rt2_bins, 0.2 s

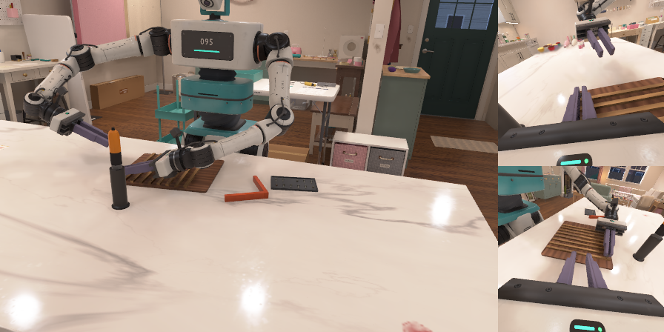R 450 -230 97, -22 87 -44, 97 24 0, 25. L 529 -110 40, 10 -95 -29, -99 -10 -1, 6. Base. Camera 1454 561 495, -89 -26 -37, -30 95 4

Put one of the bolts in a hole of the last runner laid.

0 128 128 128 128 128 128 206 129 128 127 128 128 128 255 128 128 128
